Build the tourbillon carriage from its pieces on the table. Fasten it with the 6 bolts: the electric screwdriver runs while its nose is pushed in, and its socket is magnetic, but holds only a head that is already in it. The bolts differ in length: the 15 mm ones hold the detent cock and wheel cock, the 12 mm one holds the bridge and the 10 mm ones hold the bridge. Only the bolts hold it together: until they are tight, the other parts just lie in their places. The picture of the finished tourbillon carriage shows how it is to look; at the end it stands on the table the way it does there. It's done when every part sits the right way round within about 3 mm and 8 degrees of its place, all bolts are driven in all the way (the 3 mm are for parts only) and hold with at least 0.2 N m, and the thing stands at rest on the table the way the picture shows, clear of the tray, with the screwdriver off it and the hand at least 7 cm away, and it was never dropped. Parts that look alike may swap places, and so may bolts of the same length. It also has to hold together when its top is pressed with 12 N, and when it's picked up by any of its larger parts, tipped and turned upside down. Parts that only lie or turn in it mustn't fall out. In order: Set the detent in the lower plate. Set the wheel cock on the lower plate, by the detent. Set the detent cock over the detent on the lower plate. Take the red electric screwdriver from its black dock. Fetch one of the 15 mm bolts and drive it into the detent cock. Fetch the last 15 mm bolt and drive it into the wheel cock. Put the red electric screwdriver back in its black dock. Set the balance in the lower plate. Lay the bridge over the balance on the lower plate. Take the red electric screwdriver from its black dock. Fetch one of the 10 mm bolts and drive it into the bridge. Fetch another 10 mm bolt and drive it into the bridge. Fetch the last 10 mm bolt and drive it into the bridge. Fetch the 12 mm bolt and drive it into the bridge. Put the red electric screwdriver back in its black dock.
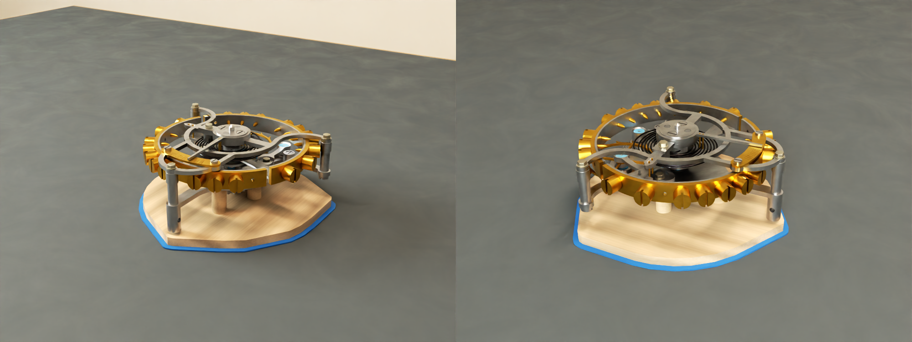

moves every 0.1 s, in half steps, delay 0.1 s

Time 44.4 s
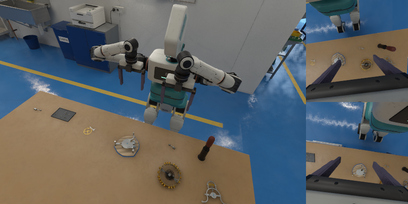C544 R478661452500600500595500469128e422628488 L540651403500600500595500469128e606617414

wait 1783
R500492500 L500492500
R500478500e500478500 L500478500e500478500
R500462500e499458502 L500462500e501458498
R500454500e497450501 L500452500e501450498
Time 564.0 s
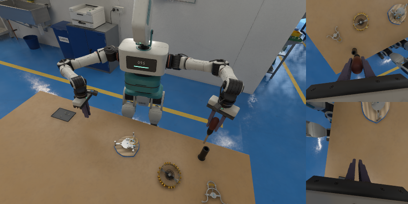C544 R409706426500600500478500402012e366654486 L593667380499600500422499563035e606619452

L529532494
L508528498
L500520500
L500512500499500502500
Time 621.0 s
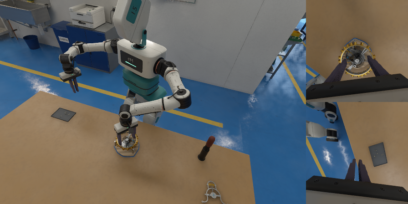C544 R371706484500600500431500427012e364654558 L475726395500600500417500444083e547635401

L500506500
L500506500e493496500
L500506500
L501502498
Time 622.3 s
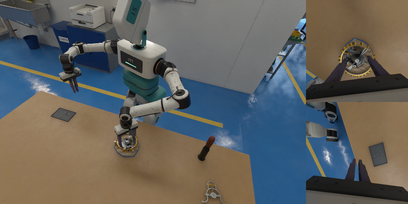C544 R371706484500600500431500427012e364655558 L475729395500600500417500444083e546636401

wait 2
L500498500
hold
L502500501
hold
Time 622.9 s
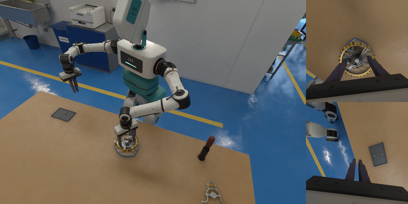C544 R371706484500600500431500427012e364655558 L475730395500600500417500444083e546636401

L500502500
hold
L500502500
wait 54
L500502500501500498485
hold
hold
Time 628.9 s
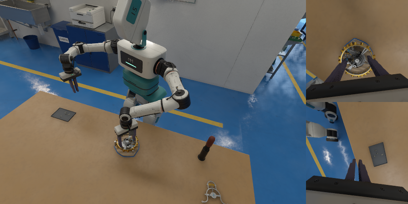C544 R371706485500600500431500427012e364655558 L475730395500600500417500444083e545636401

hold
hold
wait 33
L500494500
L500474500
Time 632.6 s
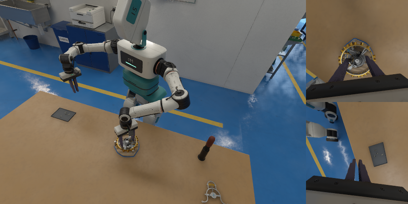C544 R371706485500600500431500427012e364655558 L475730395501600500417501444068e545636401

L500450500
L499428502
L499418502
L499422502500500500500
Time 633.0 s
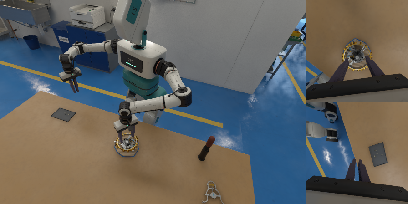C544 R371706485500600500431500427012e364655558 L475715395500600500417500444068e548631402

L500430500
L501442498e504472505
L501458498
L500478500
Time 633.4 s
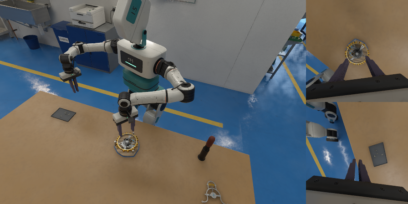C544 R371705484500600500431500427012e364654558 L475702395500600500417500444068e550626403

hold
hold
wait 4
R501500498 L502500501 B500500503
R501500494500498500500 L507500500500498500500 B500500508
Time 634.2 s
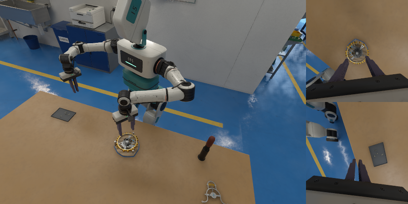C544 R371706484500600500431500427012e364654557 L476701395500600500417500444068e550625404

R504500486500496500500 L514500497500496500500 B500500514
R507500481500496500500 L519500495500496500500 B500500519
R508500479500496500500 L523500498500496500500 B500500525
R508500479500496500500 L522500499500494500500 B500500530
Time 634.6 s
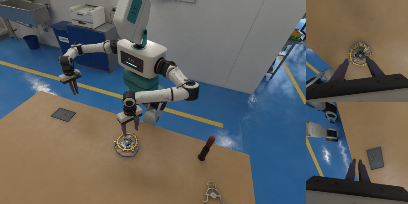C544 R373706477500600500436500423012e363655550 L483701394500600500421500439068e557626406

R510500480500496500500 L522500499500494500500 B500500535
R510500480500494500500 L522502499500496500500 B500500540
R510498480 L522502502500496500500 B500500545
R512498481499496502500 L522500502500496500500 B500500550
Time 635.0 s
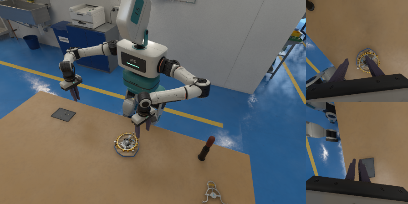C544 R381706460500600500447500415012e362655530 L502701394500600500431500428068e574627415

R512500484499496502500 L521500501500496500500 B500500555
R511500486500496500500 L520500503501496498500 B500500559
R510500487500496500500 L518500504501496498500 B500500562
R510500487500496500500 L516500505500496500500 B500500566
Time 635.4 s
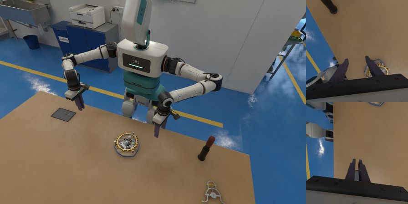C544 R399705436500600500468500405012e366656497 L532701399501600500449500414068e600628438

R511500490500496500500 L514500504500496500500 B500500569
R512500491 L513500506500496500500 B500500572
R511500490500498500500 L513500506 B500500575
R510500492498496499500 L510498506500498500500 B500500578
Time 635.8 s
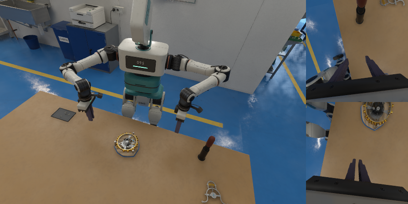C544 R424706415500600501492500400012e378656466 L562701411500600500471500404068e619629466

R510500495 L510500506 B500500580
R509500496499498502500 L507500507500498500500 B500500581
R507498497 L506500506 B500500582
R506500499500498500500 L505500503 B500500583
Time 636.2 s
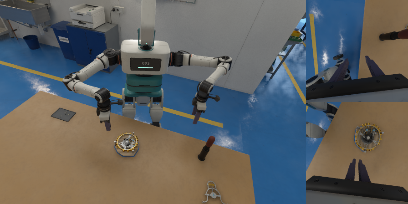C544 R456706400499600500519500402012e398656437 L589701433500600500497500400068e631630501

R504500500 L502500504501498498500 B500500584
L501500503 B500500584
L502500501500500500500 B500500584
B500500583
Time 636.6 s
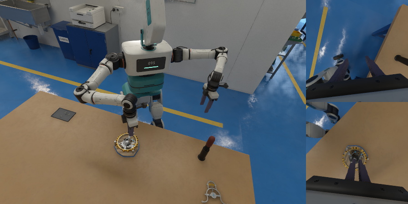C544 R486706394500600500541500409012e418656420 L608701457501600500521500402068e633630528

L498500499 B500500582
R497500498 L498500496 B500500580
R494500499 L498500496 B500500579
R494500499498502499500 L499500494500502500500 B500500577
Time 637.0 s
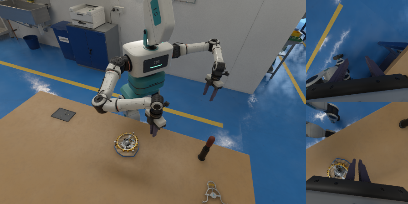C544 R523706396500600500565500424012e454656401 L623701491500600500548500412068e625630570

R494500499 L497500493 B500500574
R490500496500502500500 L498500492502502501500 B500500571
R489500495 L498498487 B500500568
R489500495500502500500 L498498487500502500500 B500500565
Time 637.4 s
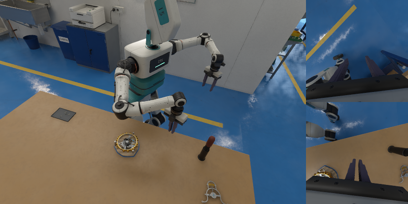C544 R550706405500600500580500440012e481656394 L627701519500600500565500424068e613629595

R489500495500504500500 L500500488500504500500 B500500561
R487500494500504500500 L501500487500504500500 B500500557
R486500492500504500500 L501500484500504500500 B500500553
R486500492501504498500 L502500482 B500500548
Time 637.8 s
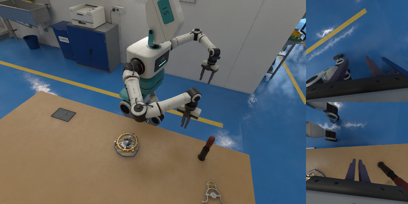C544 R569706415500600500588500453012e501656393 L627701541500600500576500436068e600629613

R485500491501504498500 L502500482501504498500 B500500544
R484500488500504500500 L503500480501504498500 B500500539
R484500488500504500500 L503500480500504500500 B500500533
R482500487500504500500 L504500479500504500500 B500500528
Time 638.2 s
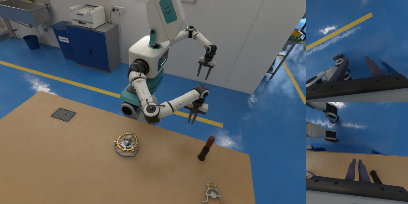C544 R579705423500600500593500462012e513655393 L624701554500600501583500444068e591628621

R483500485500504500500 L506500478500504500500 B500500523
R485500486500504500500 L505500480500506500500 B500500517
R484500488500506500500 L505500480500506500500e509490482 B500500512
R483500485500506500500 L505500477500504500500 B500500506
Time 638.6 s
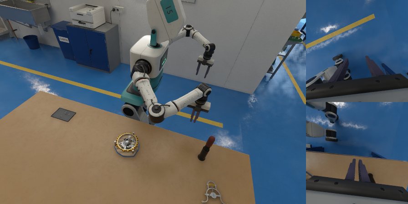C544 R582705426500600500594500465012e517655392 L623701557500600500584500446068e588626623

R483500485500504500500 L505498477500504500500 B504500502
R485500486500504500500 L504500482500504500500 B515500500
R491502492 L506502487500504500500 B530500500
R499504494501502503500 L505504491 B543500500
